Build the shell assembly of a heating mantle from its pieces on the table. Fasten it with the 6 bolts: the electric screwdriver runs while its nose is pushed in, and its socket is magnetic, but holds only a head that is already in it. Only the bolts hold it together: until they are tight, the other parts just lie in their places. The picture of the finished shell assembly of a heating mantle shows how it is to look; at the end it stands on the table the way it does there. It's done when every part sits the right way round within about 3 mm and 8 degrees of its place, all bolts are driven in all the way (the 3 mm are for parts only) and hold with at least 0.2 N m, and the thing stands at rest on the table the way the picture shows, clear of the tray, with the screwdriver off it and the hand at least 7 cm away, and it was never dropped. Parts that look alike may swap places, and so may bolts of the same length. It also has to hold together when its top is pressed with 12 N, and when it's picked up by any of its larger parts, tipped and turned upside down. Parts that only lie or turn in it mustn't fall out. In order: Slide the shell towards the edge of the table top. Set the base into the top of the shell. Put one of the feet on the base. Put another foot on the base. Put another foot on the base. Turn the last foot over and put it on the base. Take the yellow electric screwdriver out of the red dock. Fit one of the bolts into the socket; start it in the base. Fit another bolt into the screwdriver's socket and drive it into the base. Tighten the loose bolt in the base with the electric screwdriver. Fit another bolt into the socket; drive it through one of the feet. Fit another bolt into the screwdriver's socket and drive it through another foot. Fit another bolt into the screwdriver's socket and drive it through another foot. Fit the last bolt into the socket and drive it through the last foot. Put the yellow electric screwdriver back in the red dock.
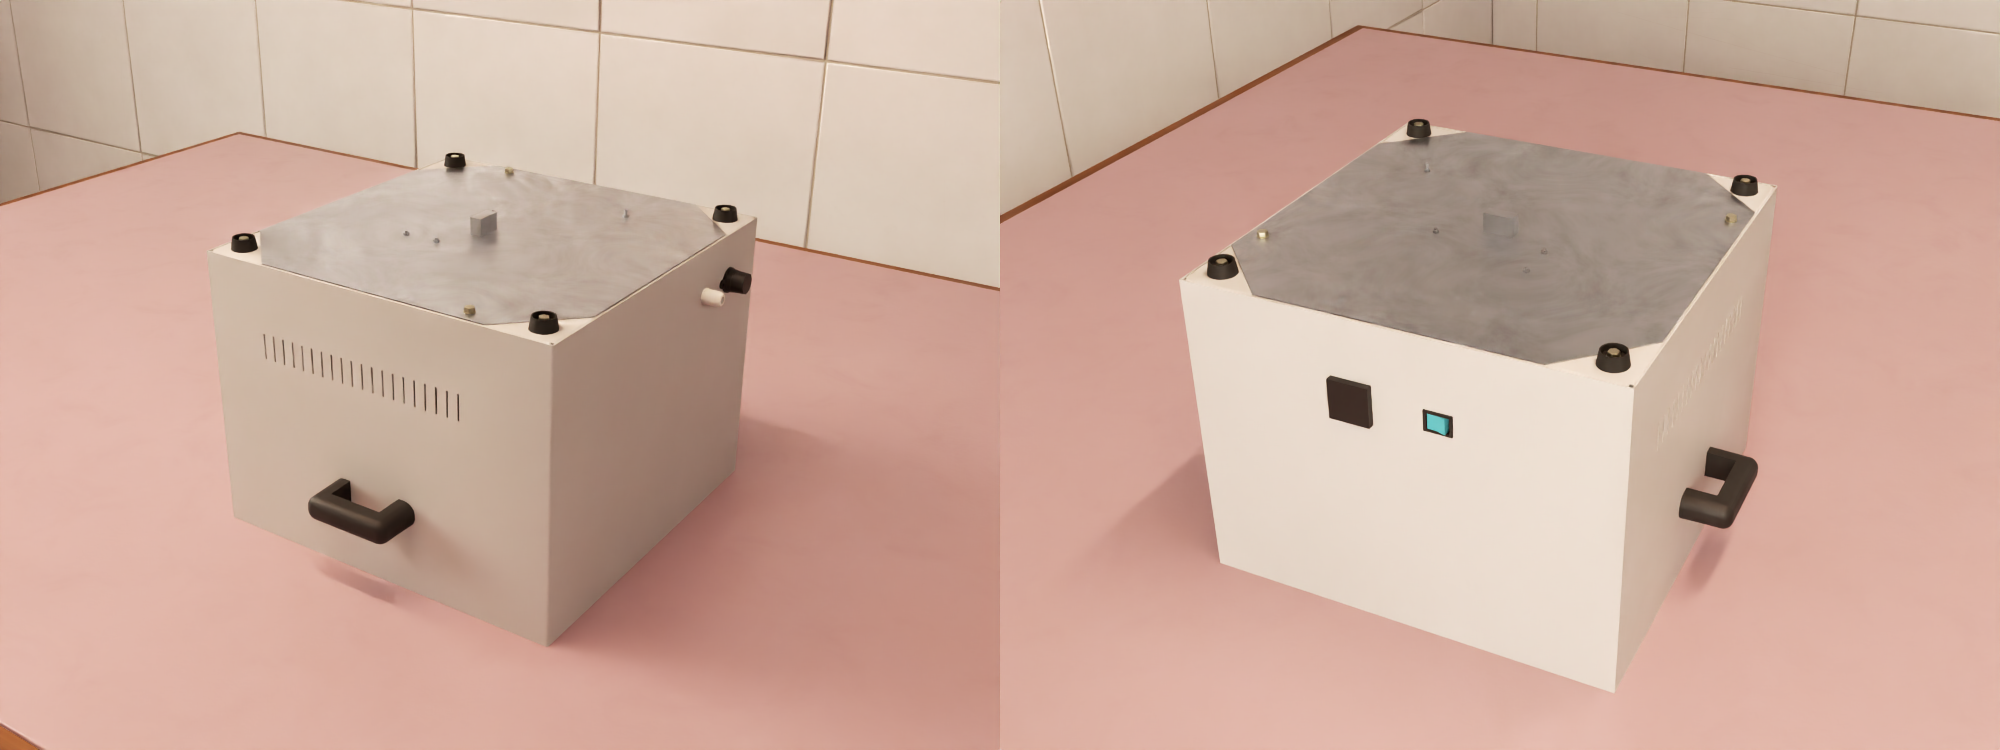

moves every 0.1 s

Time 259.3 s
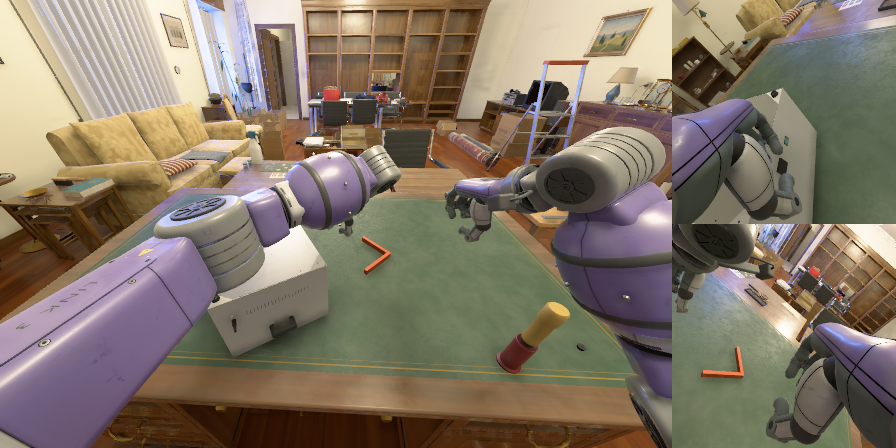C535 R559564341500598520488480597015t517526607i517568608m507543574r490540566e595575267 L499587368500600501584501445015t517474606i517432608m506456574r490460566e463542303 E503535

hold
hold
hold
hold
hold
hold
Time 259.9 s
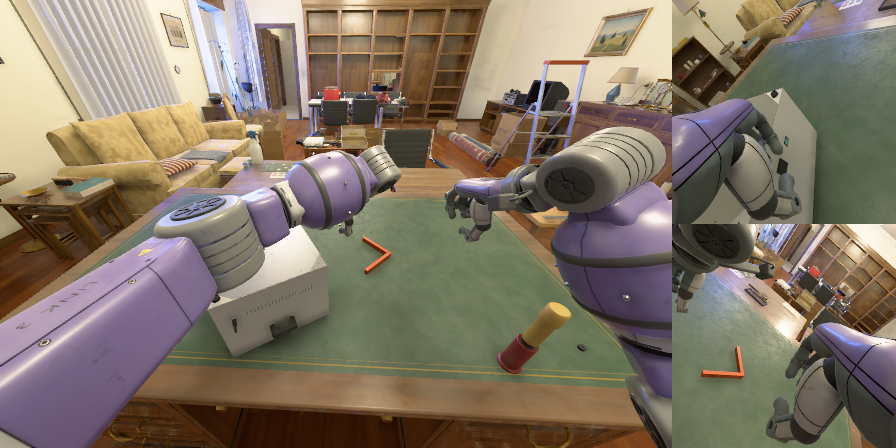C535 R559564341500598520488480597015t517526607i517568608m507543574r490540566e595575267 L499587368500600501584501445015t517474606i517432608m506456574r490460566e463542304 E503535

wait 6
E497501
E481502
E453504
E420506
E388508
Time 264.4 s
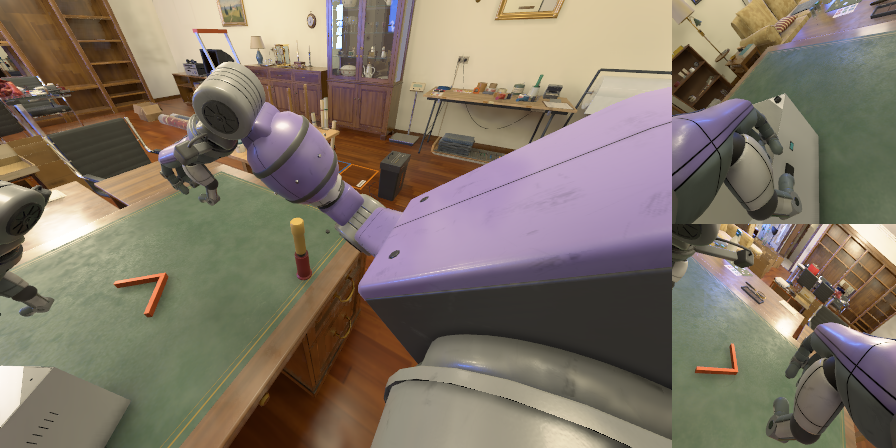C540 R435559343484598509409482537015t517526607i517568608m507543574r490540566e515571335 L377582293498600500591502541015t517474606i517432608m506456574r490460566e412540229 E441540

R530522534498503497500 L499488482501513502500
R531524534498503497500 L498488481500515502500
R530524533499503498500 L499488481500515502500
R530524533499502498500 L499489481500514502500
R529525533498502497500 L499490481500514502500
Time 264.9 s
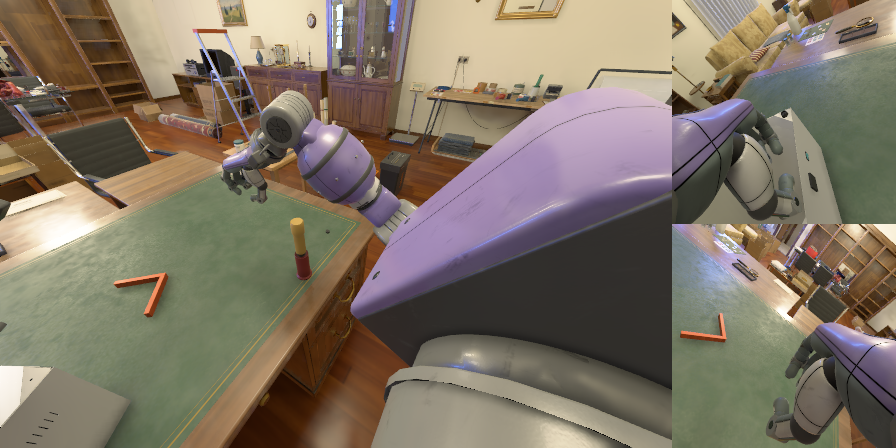C540 R451571360488599506410487542015t517526607i517568608m507543574r490540566e535574335 L376576283493600502598506517015t517474606i517432608m506456574r490460566e404540211 E441540

R529526533498503497500e524506493 L499490480500514502500
R528527531499503498500 L499490480500514502500e492493465
R527528530499502498500 L498490480500514502500
R527530531499502497500 L498490479500515502500
R527532532499502497500 L499491479500515502500
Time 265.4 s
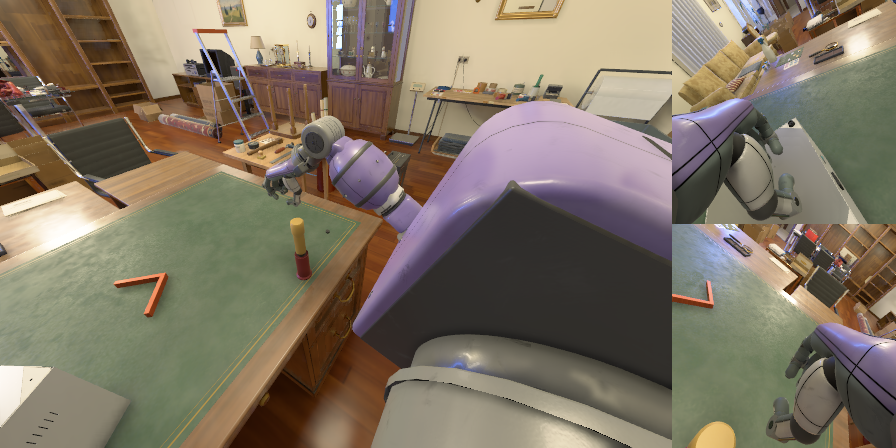C540 R466586377492600503412492546015t517526607i517568608m507543574r490540566e546576331 L375570273490599505599511490015t517474606i517432608m506456574r490460566e400537193 E441540

R526533530499502498500 L499492479500514502500
R526533529499502498500 L499492478500514502500
R527534529499503498500 L498492477500514503500
R527533529500502498500 L498493477499514503500
R526534529500502498500 L498493477499514503500
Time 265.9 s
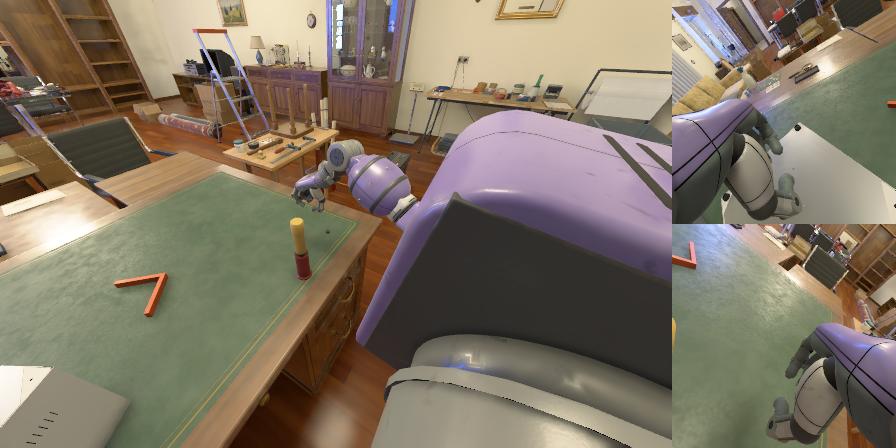C540 R480603392496600501413496549015t517526607i517568608m507543574r490540566e550577328 L375566261486599507592516465015t517474606i517432608m506456574r490460566e401537174 E441540

R526533529500502498500 L499493476499515503500
R525532528499502498500 L499494476499515503500
R524534528499502498500 L498495476499514502500
R521536525500502498500 L499495479500512502500
R516537519 L499496481500511502500
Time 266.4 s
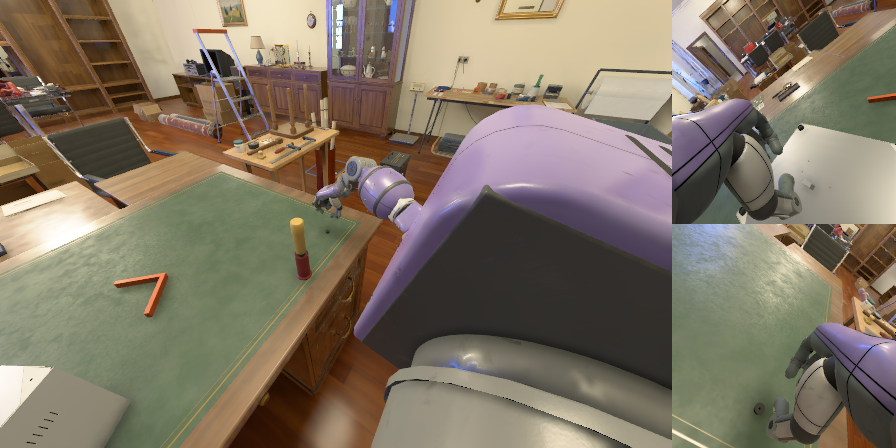C540 R493621407498600499415499552015t517526607i517568608m507543574r490540566e546576330 L374563249483598510580519443015t517474606i517432608m506456574r490460566e406536156 E441540

R509535510 L499496484500510502500
R502526503 L499497489500507501500
R499514500500500499500 L499499494
hold
hold
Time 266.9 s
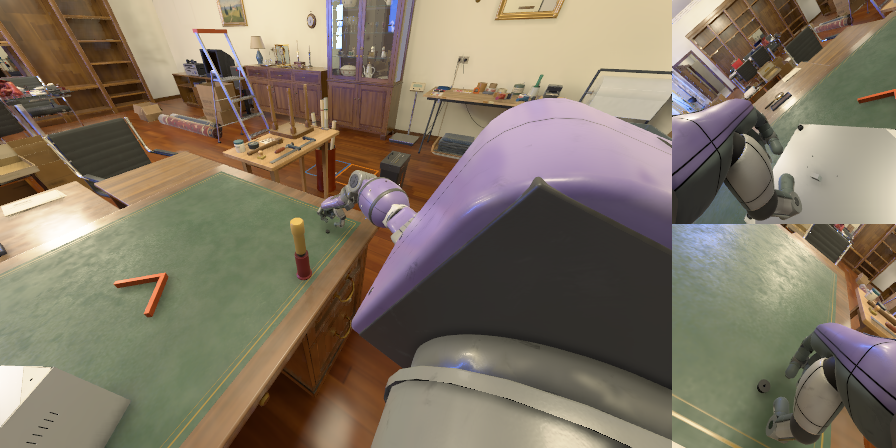C540 R496633409500600499415500553015t517526607i517568608m507543574r490540566e542577331 L373562244482598512573521434015t517474606i517432608m506456574r490460566e409535149 E441540

hold
hold
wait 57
R499502499
R495506497
R492510496500501500500
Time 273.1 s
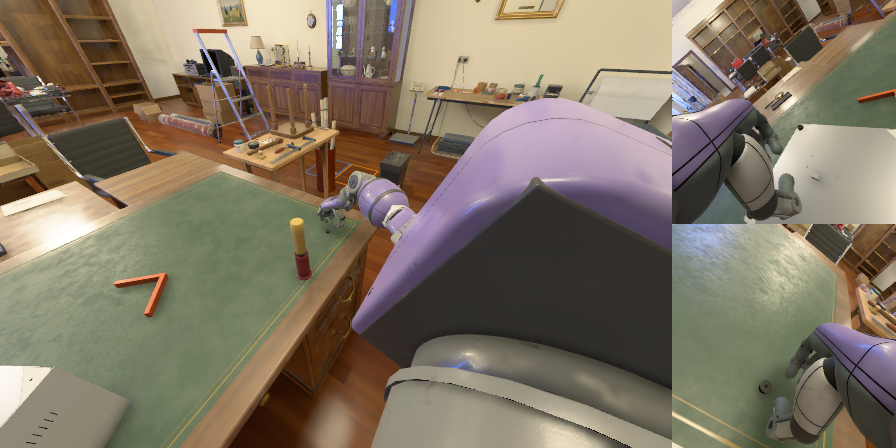C540 R495634409500600499415500553015t517526607i517568608m507543574r490540566e541578331 L373562244482598512573521435015t517474606i517432608m506456574r490460566e409535149 E441540

R492513496
R494513497
R497511498
R498508499
hold
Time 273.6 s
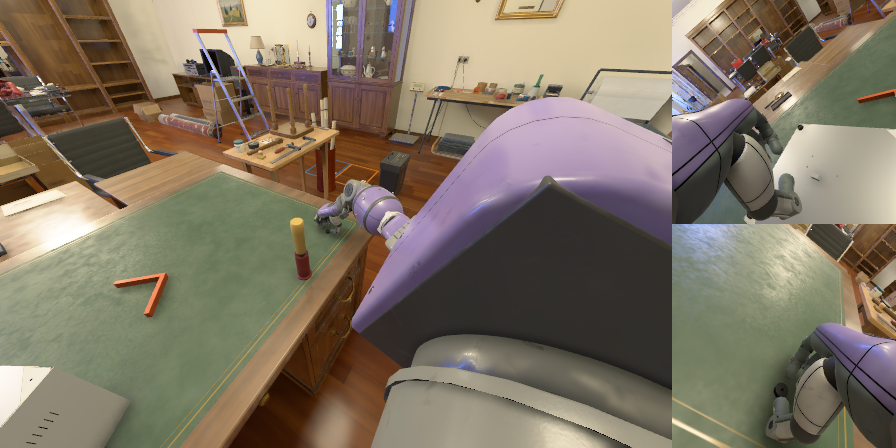C540 R492639408500600499416500554015t517526607i517568608m507543574r490540566e539580330 L373562244482598512573521435015t517474606i517432608m506456574r490460566e409535149 E441540

hold
hold
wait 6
R500501500
hold
R500501500
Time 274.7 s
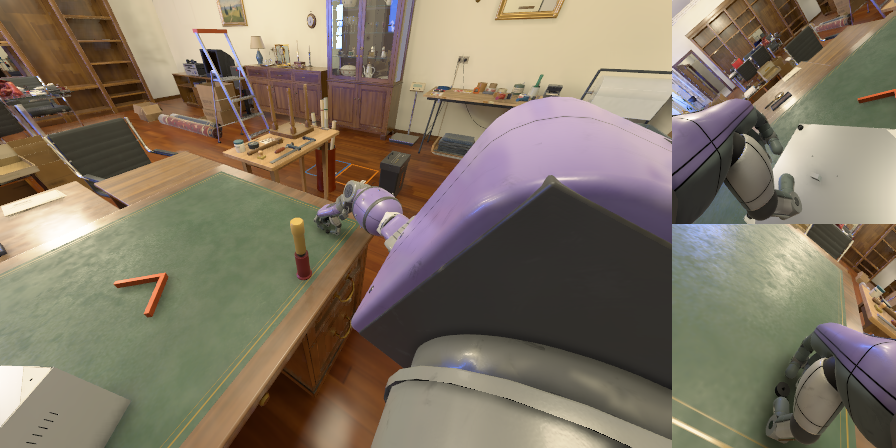C540 R492640408500600499416500554015t517526607i517568608m507543574r490540566e539580330 L373562244483598512573521435015t517474606i517432608m506456574r490460566e409535149 E441540

R500501500
hold
R500501500
R500501500
R500501500
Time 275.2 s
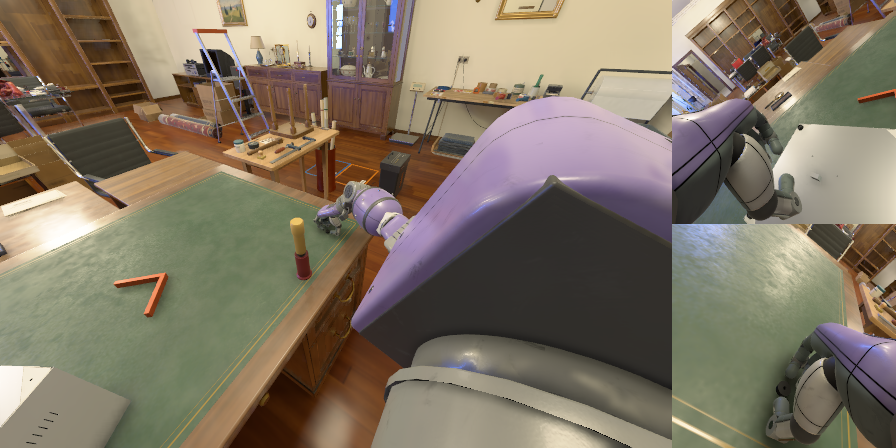C540 R492640407500600499416500553015t517526607i517568608m507543574r490540566e538580330 L373562244483598512573521435015t517474606i517432608m506456574r490460566e409535149 E441540

R500501500
hold
R500501500
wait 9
R500501500
hold
hold
R500501500
hold
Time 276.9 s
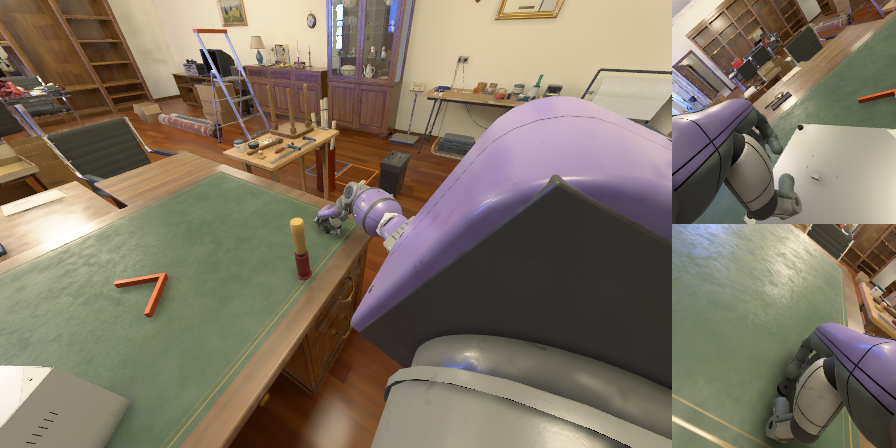C540 R492641408500600500416500554015t517526607i517568607m507543574r490540566e538580330 L373562244482598512573521435015t517474606i517432608m506456574r490460566e409535149 E441540

R500502500
hold
R500501500
hold
hold
hold
Ri499500501
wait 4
Rt500505500i500495501
hold
R501502499500500500500i501495500
R501502499t500502500i501495500
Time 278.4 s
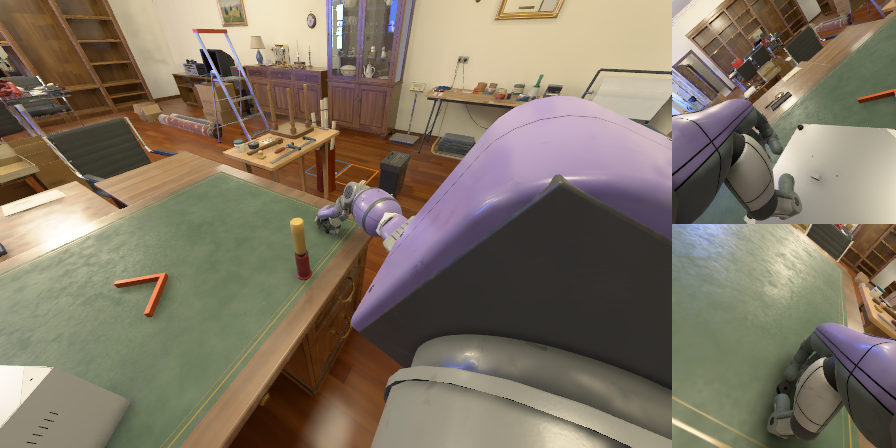C540 R492641408499600500416499554008t517530607i518564608m507543574r490540566e538580330 L373562244483598512573521435015t517474606i517432608m506456574r490460566e409535149 E441540

Ri501495500
Rt500502500i500495500
Rt500503500i499500500
Rt500500499i500499499r500500499
Rt500501499i500498499m500500497r500500497
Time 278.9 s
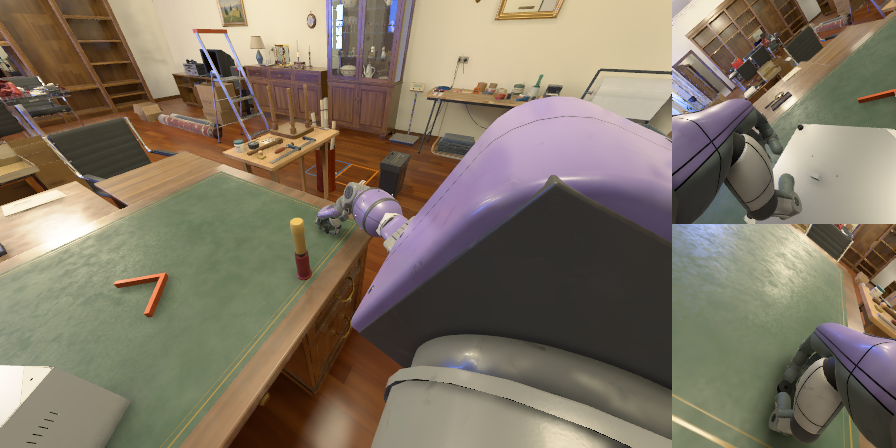C540 R492641408499600500416500554005t517532607i518561608m507543574r490540566e538580330 L373562244482598512573521435015t517474606i517432608m506456574r490460566e409535149 E441540

Ri501497499
Rm500500497r500500497
Rm500500497r500501498
Rt500501499r500501498
Rr500501498
Rm500500499
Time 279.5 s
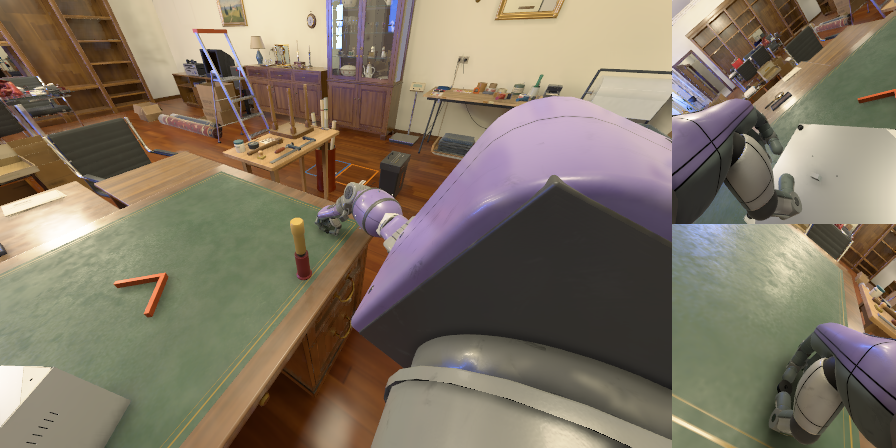C540 R492641408499600500416500554005t517532606i519560607m507543569r490541561e538580329 L373562244482598512573521435015t517474606i517432608m506456574r490460566e409535149 E441540

hold
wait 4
E509497
Rt501501500 E531489
E564477
E598465
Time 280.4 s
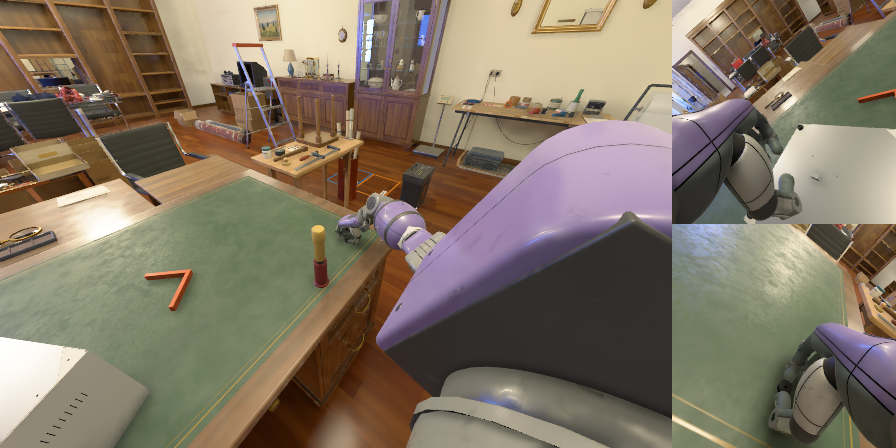C537 R519642406499600500425500566004t518532606i519560607m507543569r490541561e553581322 L377563262484598514562521424015t517474606i517432608m506456574r490460566e398536163 E450537

Rt500501499 E626455
L500500500500500501500 E641450
Le500496500 E642450
E631454
E607462
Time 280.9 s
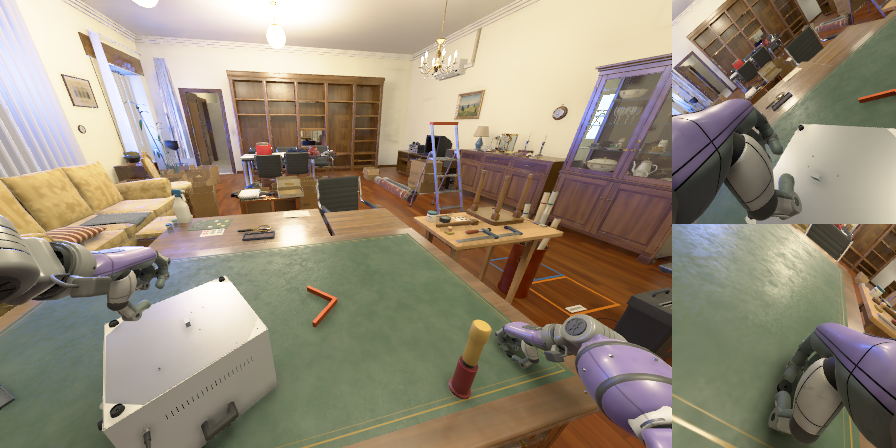C522 R629647348499600500486500599004t518532606i519560607m507543569r490541561e600586263 L427568332497598521498521402015t517474606i517432608m506456574r490460566e378540243 E491523

E572475
hold
hold
hold
hold
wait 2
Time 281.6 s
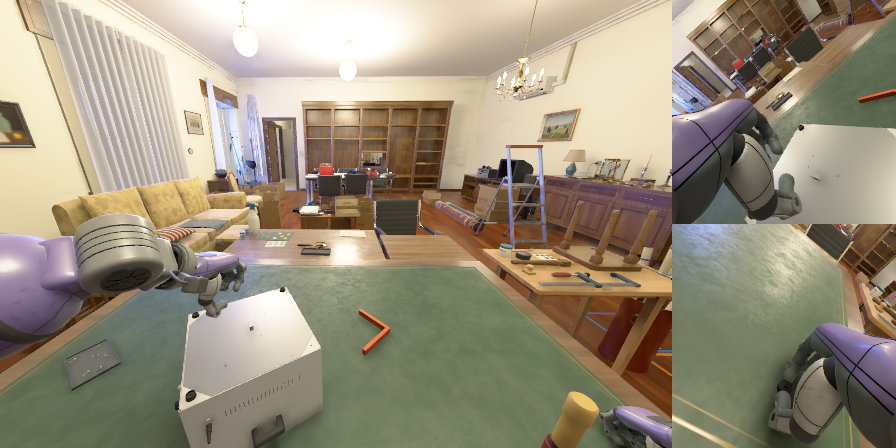C519 R649649322499600501504500600004t518532606i519560607m507543569r490541561e604588243 L447569343501598522480521404015t517474606i517432608m506456574r490460566e383542265 E501519

hold
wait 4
R500495500 L502499501500501498500
R500485500 L503498502500502496500
R499473501i500497499 L504497502500503494500
R496465501500500502500 L505496502501503492500
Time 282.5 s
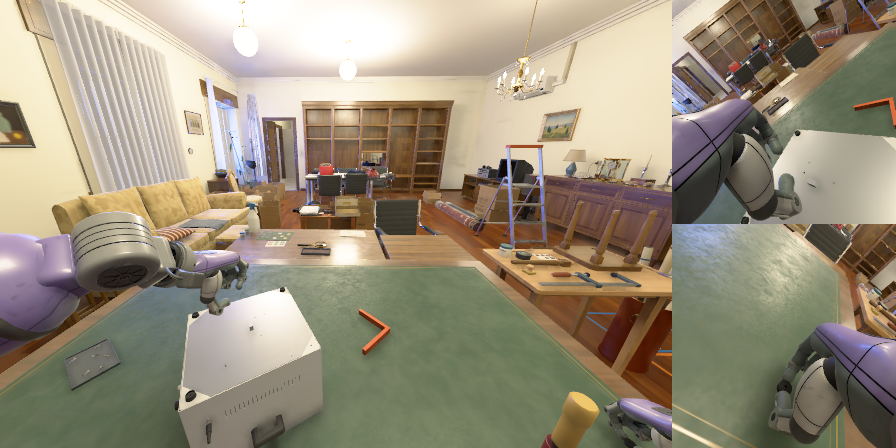C519 R648641322499600500504500600004t518532606i518560608m507543569r490541561e605587240 L449568344508597522478523405015t517474606i517432608m506456574r490460566e383542264 E501519

R490462503499501504500 L506496503501503491500
R484462505497503506500 L506495503501503490500
R478467506496504508500 L506495503502504490500
R475469507496504510500 L506495503502504490500
R473470507496504511500 L507496503501504490500
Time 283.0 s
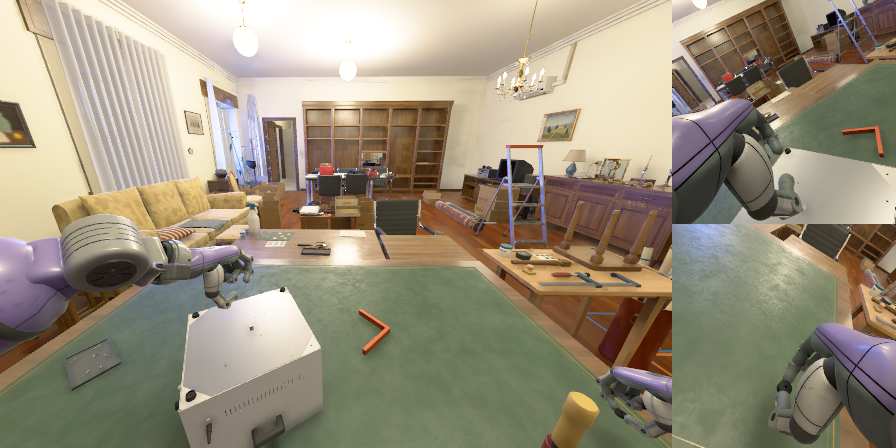C519 R638623325486599495510506599004t518532606i518560608m507543569r490541561e609584239 L453566345526594523477529407015t517474606i517432608m506456574r490460566e381543262 E501519

R473472508495504510500 L507496504501503490500
R472472508495505510500 L507496504502503490500
R473473507495505510500 L506496503502504491500
R472472507496504511500 L507495503502504490500
R472471508496504511500 L507495503501504490500
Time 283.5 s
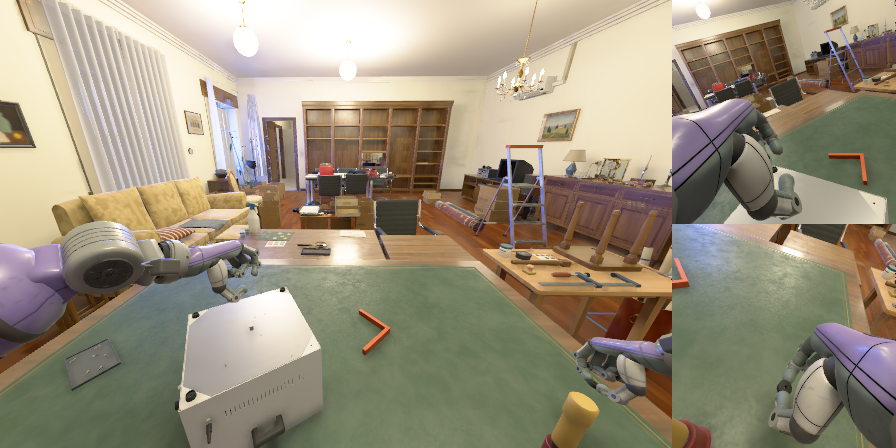C519 R622608328468594489516516597004t518532606i518560608m507543569r490541561e609581244 L457563347544587523476536410015t517474606i517432608m506456574r490460566e381545260 E501519

R472471508496505511500 L507496503501504490500
R472471508495505511500 L507496503502504490500
R472472507495504511500 L507496504502503490500
R472471507496504510500 L507496504501503490500
R472473507496504510500 L507496504501504490500
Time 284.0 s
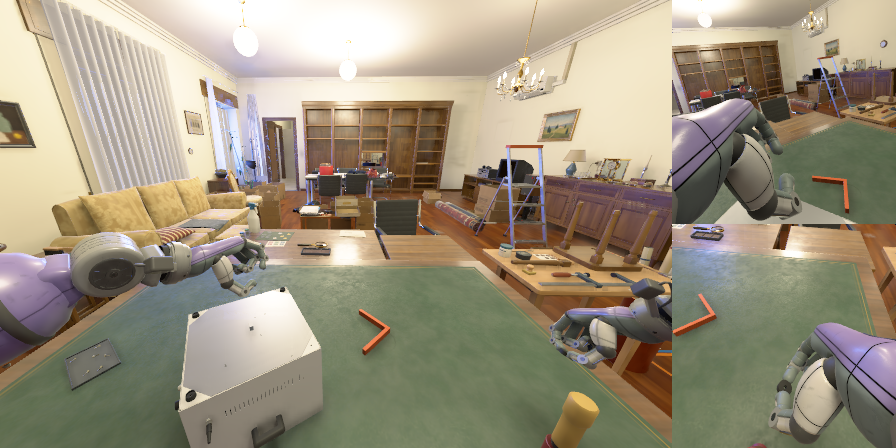C519 R607592332450585486520527594004t518532606i518560607m507543569r490541561e607578252 L462561349560577521477542412015t517474606i517432608m506456574r490460566e381547261 E501519

R472473507496505510500 L507496504501504490500
R470474507495505511500e496492514 L507496504502504490500
R469476508495504511500e501488509 L507496504502504490500
R469478508496505511500t499500500e501489508 L507496503502504490500
R468481508496505511500e500492507 L508497503501503490500
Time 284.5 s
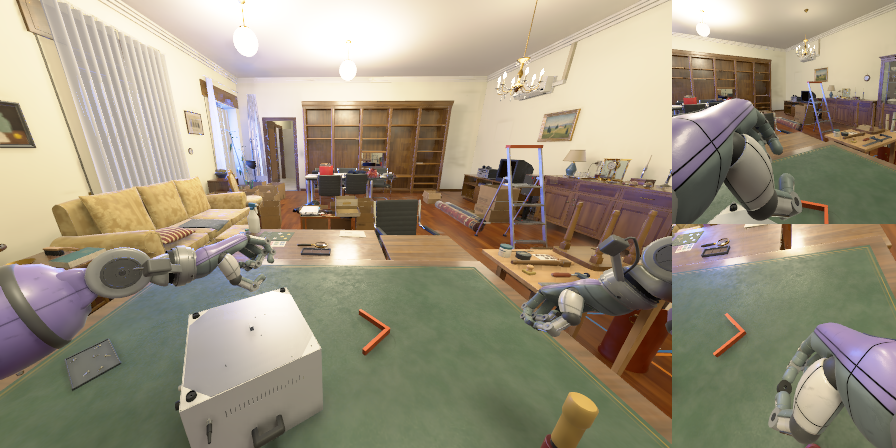C519 R590579336433573484522539589004t518532606i518559607m507543569r490541561e606575259 L466558351574565518479548415015t517474606i517432608m506456574r490460566e383551262 E501519

R465482508495505511500 L507497503501503490500
R466485508495505511500t500501499e493499511 L507497504501504490500
R464486509496505511500 L508496504501504490500
R465486509496505511500 L508496503502504490500
R464486508496504511500 L508496503502504490500
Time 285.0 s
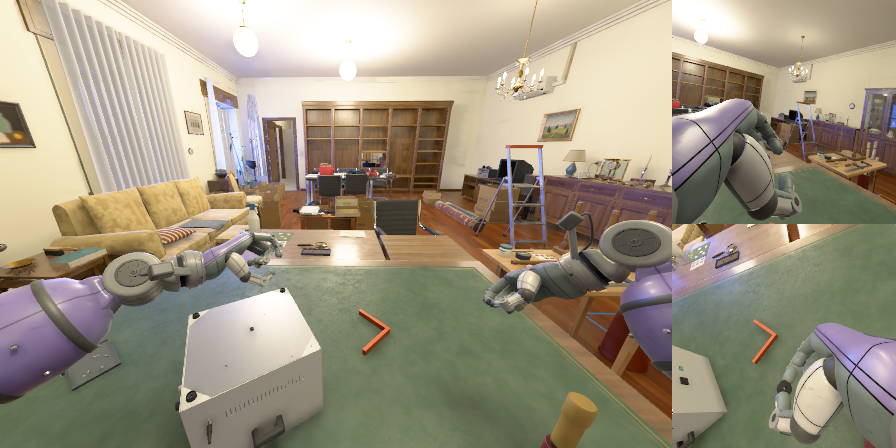C519 R571571341419557485521551584004t517532606i518559607m507543569r490541561e602574265 L471556353586550514482554417015t517474606i517432608m506456574r490460566e386559265 E501519

R464486508495504511500 L508497504501504490500
R463486509495505511500 L508496504501503490500
R463486509496505511500 L508497504501503490500
R463486508496505510500 L508497504501504490500
R463486508496505510500 L509496503502504490500
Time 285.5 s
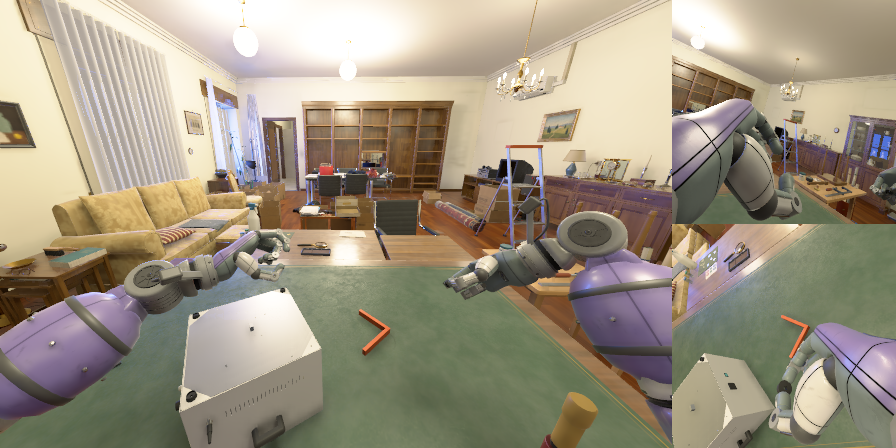C519 R551563346409539489517561577004t517532606i518559607m507543569r490541561e593577272 L475553354594533508487558420015t517474606i517432608m506456574r490460566e394571268 E501519

R463486509495505511500 L509496504502504490500
R464486509495505511500 L509497504501503490500e516516507
R464486508496505511500 L510497504501503490500
R463486507496505511500 L510497504501504491500
R463486507496505511500 L511496504502504491500
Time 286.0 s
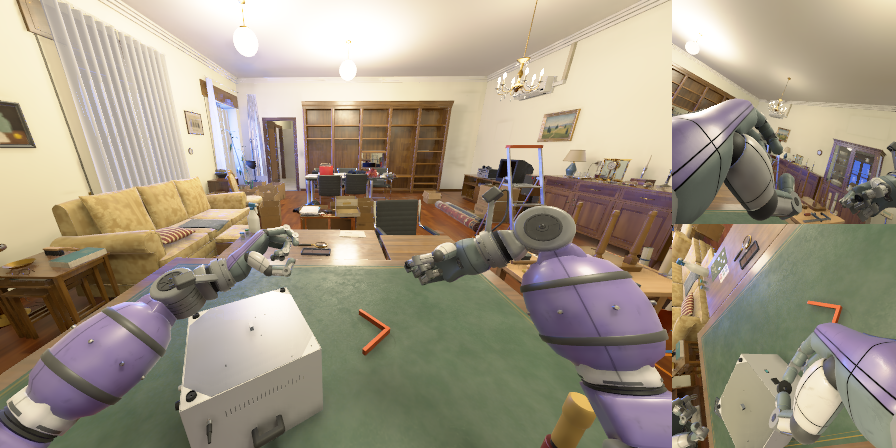C519 R532554350402520495510570571004t517532606i518559607m507543569r490541561e583579278 L480551356599516502492562422015t517474606i517432608m506456574r490460566e403580272 E501519

R462486508495505511500 L512496504502504490500e527520508
R462487508495504510500 L515497504501504490500
R463488507496504509500 L517497504501503490500
R461489507497504509500 L520496502501502492500
R460492506497504507500 L521499501500501496500
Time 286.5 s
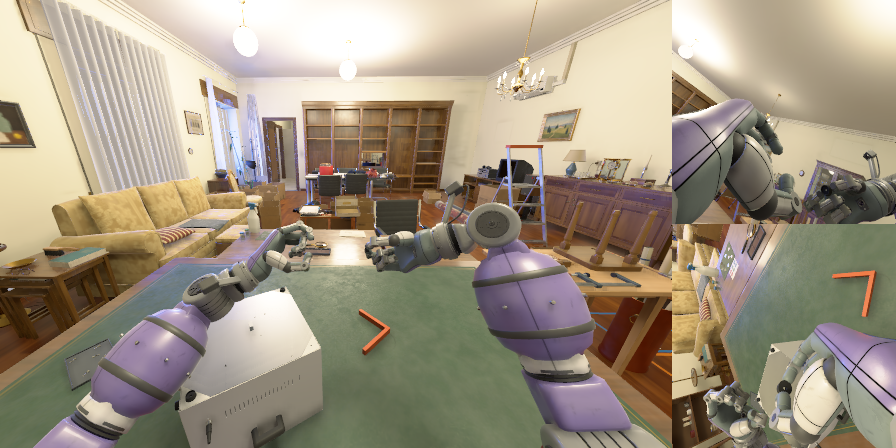C519 R511547355400502502503576565004t517532606i518559607m507543569r490541561e571580284 L489548357600500497497564424015t517474606i517432608m506456574r490460566e417587276 E501519

R464494504498502504500 L518499500
R469497502500501502500 L515500499
R480500501 L510500499
R491501500
hold
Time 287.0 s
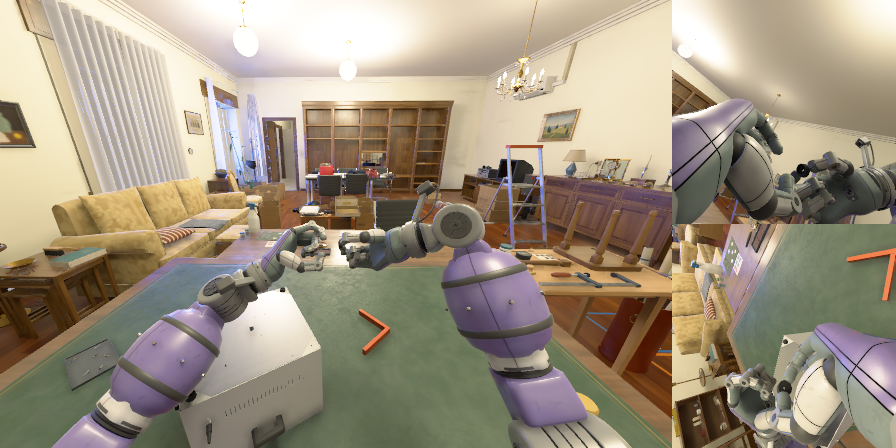C519 R500546356400500503502577564004t517532606i518559607m507543569r490541561e563580286 L495548357600500497498564423015t517474606i517432608m506456574r490460566e420588277 E501519

R500500500 L500500500
hold
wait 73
L502500500500501498500
L506499499500503495500
L510498498500504493500
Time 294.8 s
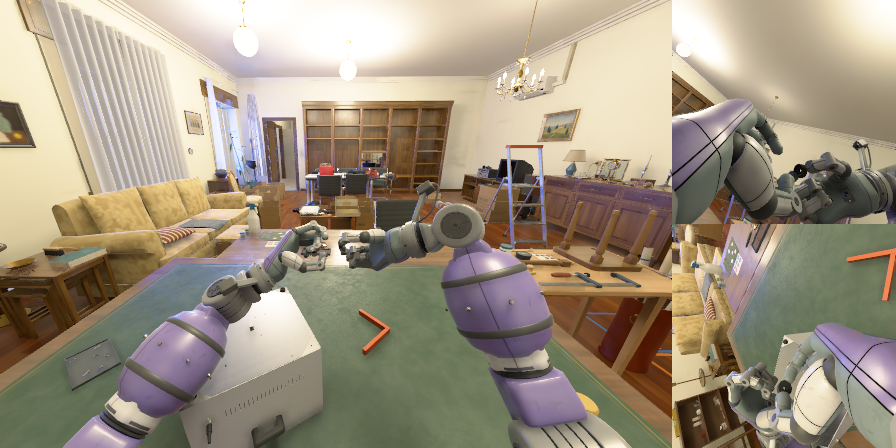C519 R500546356400500503502577564004t517532606i518559607m507543569r490541561e563580286 L496548357600496494498564424015t517474606i517432608m506456574r490460566e423589278 E501519

L513497497500504493500e524510501
L514498497500503494500
L513498498500502497500
L509498499
R500500500 L507499499
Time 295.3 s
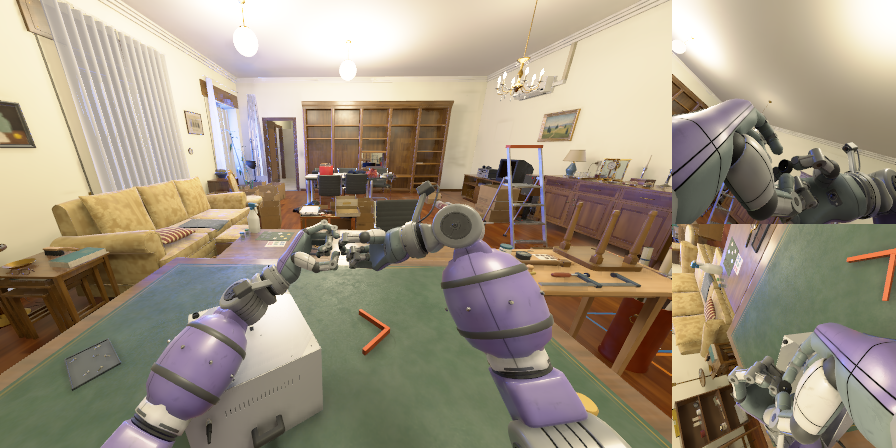C519 R500546356400500503502577564004t517532606i518559607m507543569r490541561e563581286 L502546356599489490500564424015t517474606i517432608m506456574r490460566e431593278 E501519

L505500500
L503500500
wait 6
Lt500499500i500501500
Lt500495500i500505500
hold
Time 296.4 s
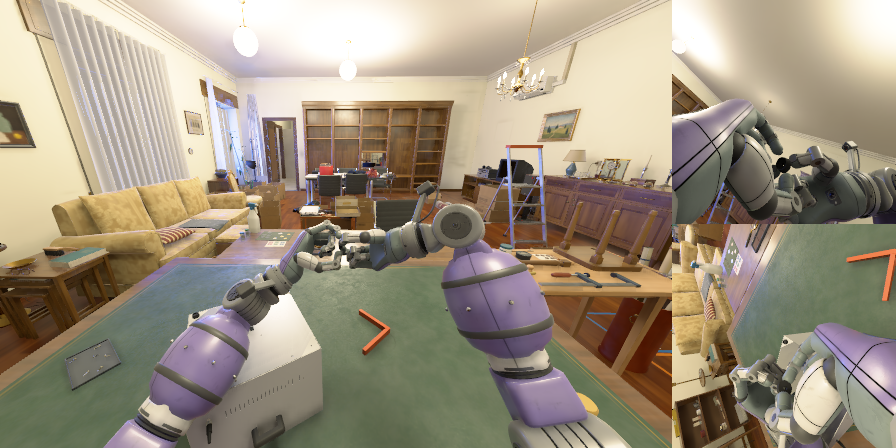C519 R500546356400500503502577564004t517532606i518559607m507543569r490541561e563581286 L503546356599489490500564424013t517473606i517433608m506456574r490460566e432593279 E501519

Li500505500
Li501505500
Lt501498500i501505500
Li501505500
Lt500497500i500503500
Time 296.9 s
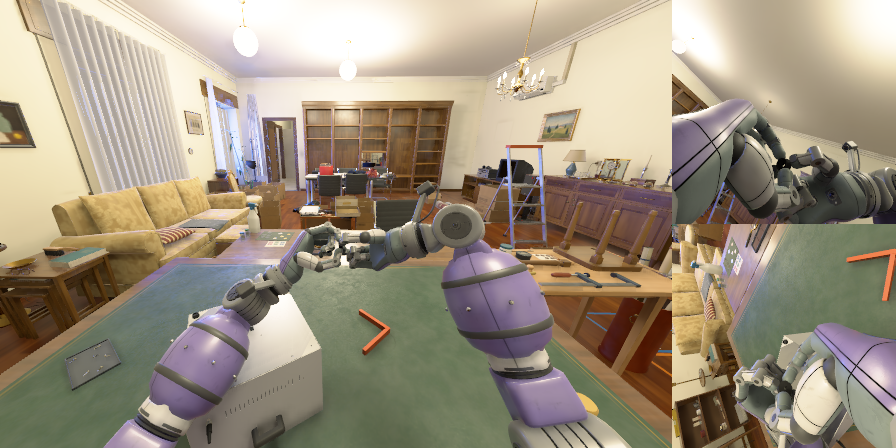C519 R500546356400500503502577564004t517532606i518559607m507543569r490541561e563581286 L503546356599489490500564424005t518468606i518441608m506456574r490460566e432593279 E501519

Lt500496500i500500499
Lt500500499i500502498
Lt500498498i501505497m500500498r500500498
Lm500500497r500500497
Lm500500497
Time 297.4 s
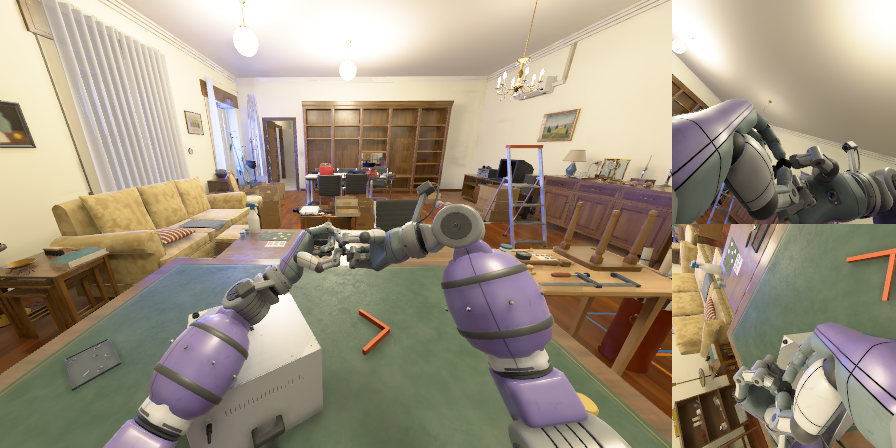C519 R500546356400500503502577564004t517532606i518559607m507543569r490541561e563581286 L503546356599489490500564424004t518467606i518441608m507456573r490459564e432593279 E501519

Lm500500497r500500497
Lm500500497r500500497
Lm500500497
Lm500500497r500500497
Lm500500497
Lm500500497r500499498
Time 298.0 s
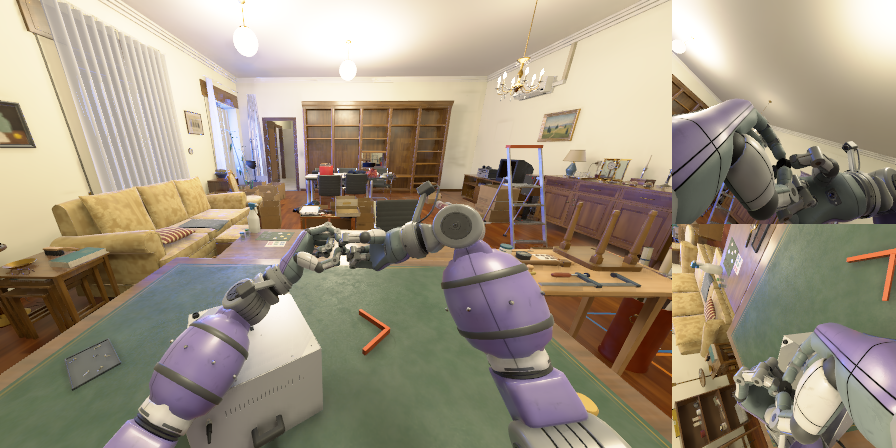C519 R500546356400500503502577564004t517532606i518559607m507543569r490541561e563581286 L503546356599489490500564424004t518467606i518441608m507456567r490459559e432593279 E501519

hold
Lm500499498r500499499
Lr500499499
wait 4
Ri500499500
Rt500499500i500501500
Rt500498500i500502500
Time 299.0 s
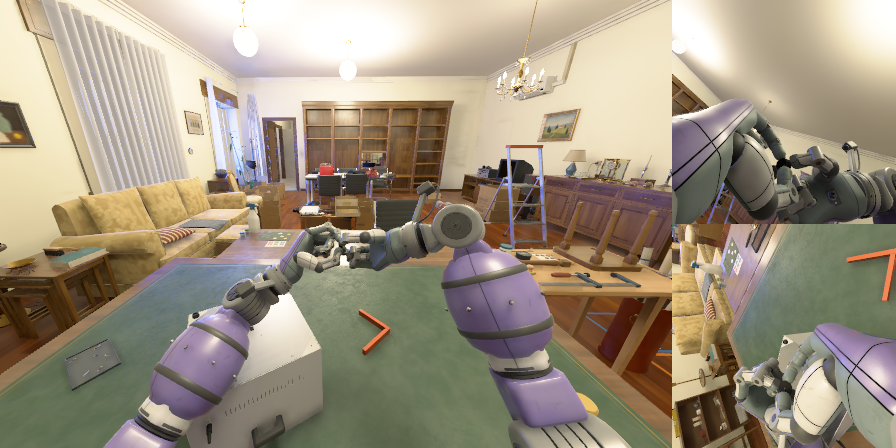C519 R500546356400500503502577564005t517531606i518560608m507543569r490541561e563581286 L503546356599489490500564424004t518467606i518441608m507455564r490458557e432593279 E501519

Rt500497500i500502500
Rt500497500i500503500
Rt500494501i499507500m500500501r500500501
Rt500497500m500500503r500499503
Rm500500504r500499504
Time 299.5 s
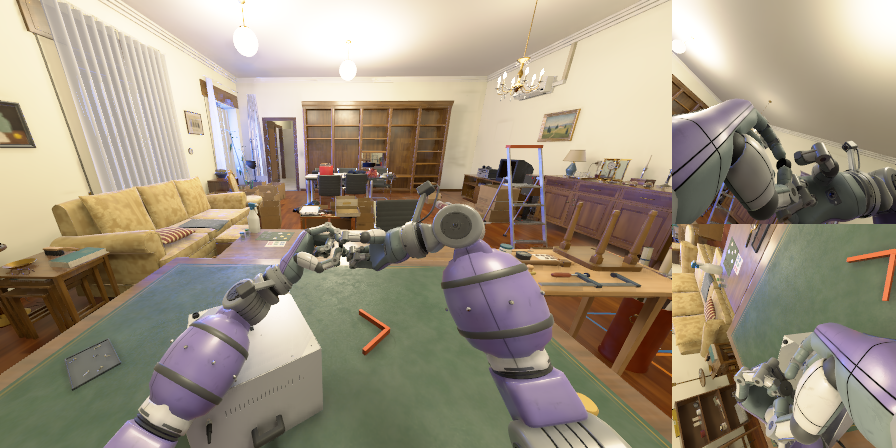C519 R500546356400500503502577564015t517526607i517567608m507543570r490541562e563581286 L503546356599489490500564424004t518467606i518441608m507455564r490458557e432593279 E501519

Rm500500504r500499504
R501500500
R504500500
R508500500m500500501r500500501
R512500500
